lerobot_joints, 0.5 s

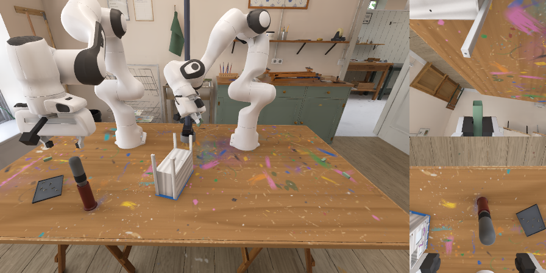R joints 4 2 0 121 0 57 5, 607 -316 304, 0 0 -100, 0 -100 0, 80. L joints 21 -21 41 149 -28 64 -33, 314 81 266, 43 49 -76, -88 39 -25, 8. Camera 1107 109 591, -89 0 -45, -1 100 1
{"right_j1.pos": 4.4, "right_j2.pos": 1.7, "right_j3.pos": 0.2, "right_j4.pos": 120.8, "right_j5.pos": 0.0, "right_j6.pos": 57.5, "right_j7.pos": 4.6, "right_grip.pos": 100, "left_j1.pos": 21.4, "left_j2.pos": -20.8, "left_j3.pos": 41.4, "left_j4.pos": 148.9, "left_j5.pos": -27.7, "left_j6.pos": 63.6, "left_j7.pos": -33.0, "left_grip.pos": 11}

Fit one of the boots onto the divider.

{"right_j1.pos": 4.4, "right_j2.pos": 1.7, "right_j3.pos": 0.2, "right_j4.pos": 120.7, "right_j5.pos": 0.0, "right_j6.pos": 57.5, "right_j7.pos": 4.6, "right_grip.pos": 100, "left_j1.pos": 21.6, "left_j2.pos": 15.5, "left_j3.pos": 53.7, "left_j4.pos": 120.0, "left_j5.pos": -41.6, "left_j6.pos": 101.0, "left_j7.pos": -6.9, "left_grip.pos": 0}
